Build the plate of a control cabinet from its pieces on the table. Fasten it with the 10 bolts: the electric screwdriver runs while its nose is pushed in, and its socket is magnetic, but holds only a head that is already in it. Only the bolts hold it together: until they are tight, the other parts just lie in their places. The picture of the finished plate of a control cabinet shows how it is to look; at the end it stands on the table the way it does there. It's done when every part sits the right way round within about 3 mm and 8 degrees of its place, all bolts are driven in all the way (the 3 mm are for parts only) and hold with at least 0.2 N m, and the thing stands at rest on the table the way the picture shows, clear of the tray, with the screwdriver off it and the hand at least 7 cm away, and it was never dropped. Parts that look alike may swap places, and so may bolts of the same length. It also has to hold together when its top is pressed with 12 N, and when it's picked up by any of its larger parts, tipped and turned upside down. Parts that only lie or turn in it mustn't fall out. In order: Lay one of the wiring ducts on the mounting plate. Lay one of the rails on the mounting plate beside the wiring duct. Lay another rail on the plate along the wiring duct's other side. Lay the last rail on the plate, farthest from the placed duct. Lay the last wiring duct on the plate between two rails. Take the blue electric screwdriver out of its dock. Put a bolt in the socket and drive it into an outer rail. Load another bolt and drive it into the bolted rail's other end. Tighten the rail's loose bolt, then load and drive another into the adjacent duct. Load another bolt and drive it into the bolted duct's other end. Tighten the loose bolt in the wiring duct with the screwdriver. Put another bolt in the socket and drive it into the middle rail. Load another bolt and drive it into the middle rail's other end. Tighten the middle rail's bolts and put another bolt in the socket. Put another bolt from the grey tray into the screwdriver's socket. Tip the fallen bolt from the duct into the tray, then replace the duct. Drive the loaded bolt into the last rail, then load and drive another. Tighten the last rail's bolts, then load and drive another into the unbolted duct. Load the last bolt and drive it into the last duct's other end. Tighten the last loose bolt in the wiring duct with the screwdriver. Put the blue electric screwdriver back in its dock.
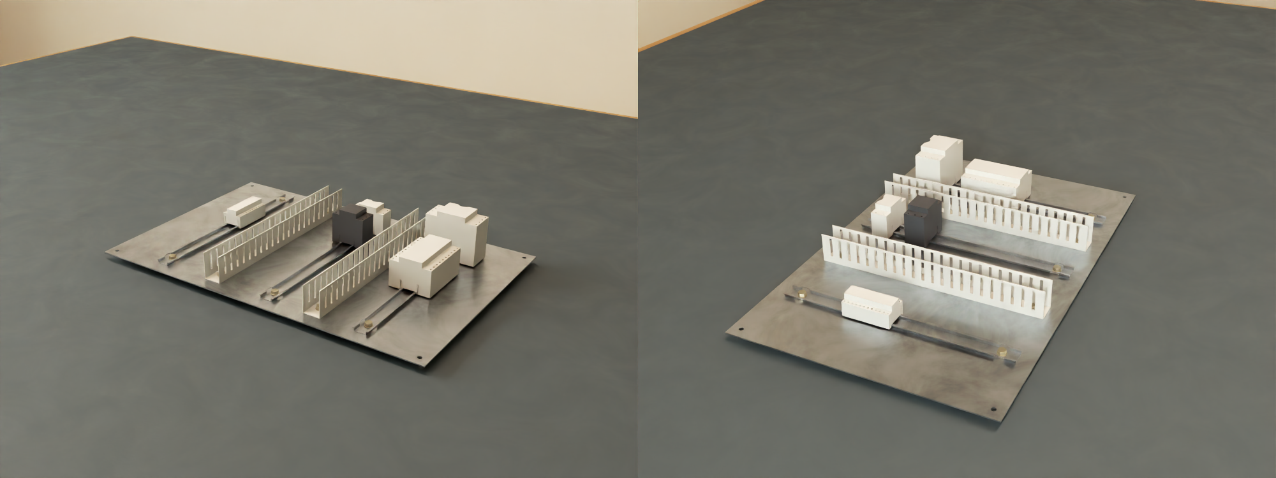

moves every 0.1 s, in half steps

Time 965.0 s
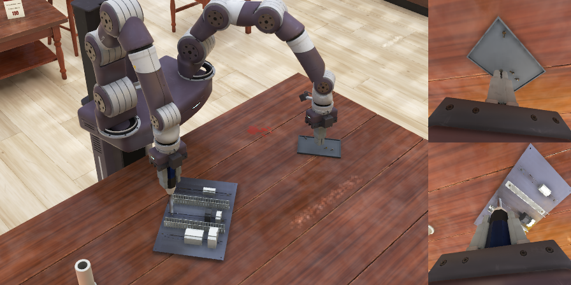C539 R470769531501600500579500562032e443655561 L591796608504600491592500540002e544689631

R500504500
R498506499
R498506499
R499506502
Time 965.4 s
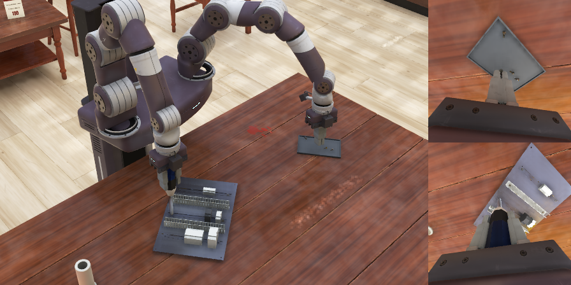C539 R470771530500600500579500562032e444656560 L591796608504600491592500540002e544689631

R499504502
R499502502
R497500501
hold
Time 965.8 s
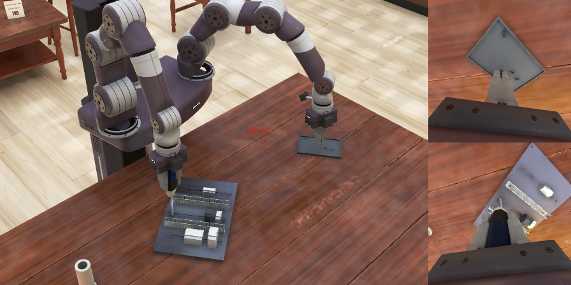C539 R470772531500600500579500562032e445656560 L591796608504600491592500540002e544689630

R500502500
hold
R500504500
R500504500
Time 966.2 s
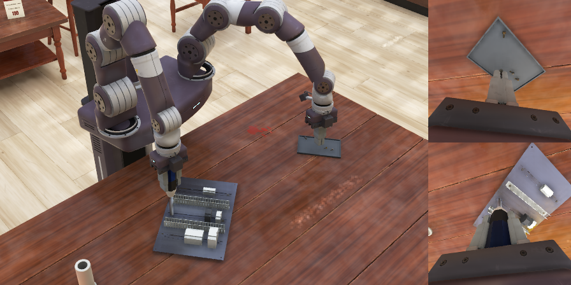C539 R470772531500600500579500562032e445656559 L591796608504600491592500540002e544689630

R499504502
hold
hold
hold
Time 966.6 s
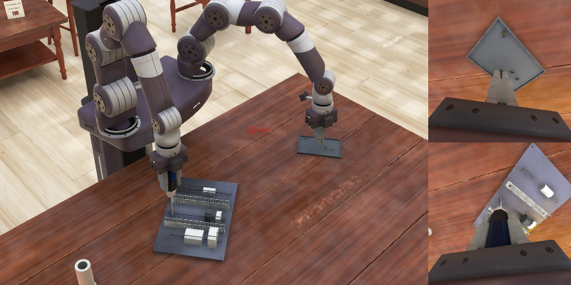C539 R470772531500600499578500562032e445656559 L591796608504600491592500540002e544689630

hold
R500504500
hold
hold
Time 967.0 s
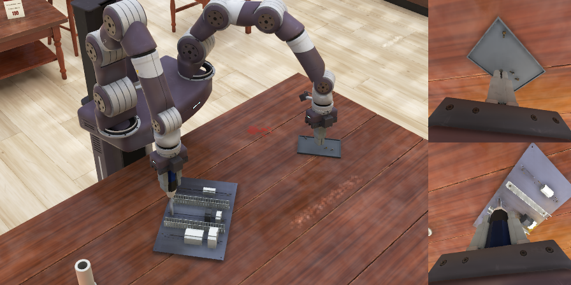C539 R470772531500600500579500562032e446657559 L591796608504600491592500540002e544689630

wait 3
R497504501
hold
hold
R500504500
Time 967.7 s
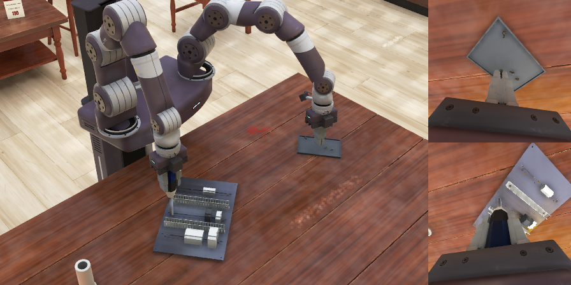C539 R470772531500600500579500562032e445656559 L591796608504600491592500540002e544689630

hold
R500506500
hold
hold
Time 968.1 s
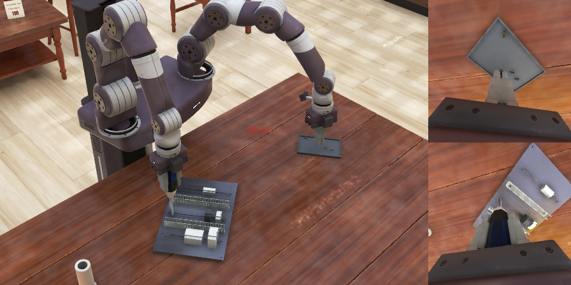C539 R470772531500600500579500562032e446657559 L591796608504600491592500540002e544689630

hold
hold
hold
hold
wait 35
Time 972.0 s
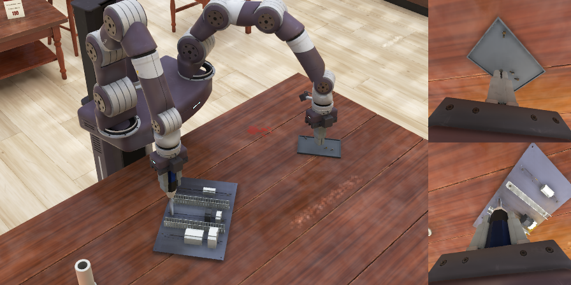C539 R470772530500600500579500562032e446657559 L591796608504600491592500540002e544689630

hold
hold
hold
hold
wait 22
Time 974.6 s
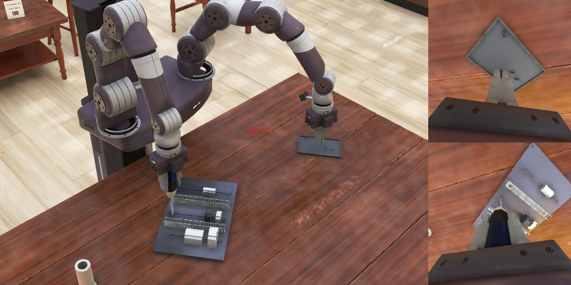C539 R470772530500600500579500562032e446657559 L591796608504600491592500540002e544689630

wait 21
R500500500 L496498500500496500500
R500496500 L491498500499492502500
R500484500 L485496503499484506500
R500472500 L477492504499476511500
